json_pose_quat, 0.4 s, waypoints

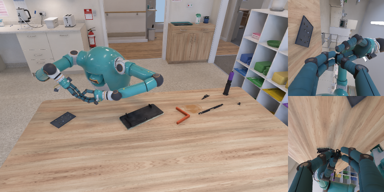R 467 96 959, -25 48 -84, -71 -68 -18, 24, tips 0 -21 145, 12 20 147, -12 21 147. L 454 121 954, 29 -95 -8, 9 -6 99, 0, tips 0 9 145, 12 -8 147, -12 -8 147. Base. Camera 1184 868 1586, -77 -32 -55, -38 92 0
{"right": {"position": [0.467, 0.096, 0.959], "rotation": [0.185, -0.890, 0.357, 0.214], "gripper": 0.024, "thumb": [0.000, -0.021, 0.145], "index": [0.012, 0.020, 0.147], "middle": [-0.012, 0.021, 0.147]}, "left": {"position": [0.454, 0.121, 0.954], "rotation": [0.672, 0.724, 0.133, 0.077], "gripper": 0.000, "thumb": [0.000, 0.009, 0.145], "index": [0.012, -0.008, 0.147], "middle": [-0.012, -0.008, 0.147]}, "base": [0.000, 0.000, 0.000]}

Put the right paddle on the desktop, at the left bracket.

{"right": {"position": [0.480, 0.070, 1.003], "rotation": [0.185, -0.890, 0.357, 0.213], "index": [0.012, 0.019, 0.146]}, "left": {"rotation": [0.672, 0.724, 0.134, 0.077], "thumb": [0.000, 0.006, 0.144], "index": [0.012, -0.005, 0.145], "middle": [-0.012, -0.004, 0.145]}}
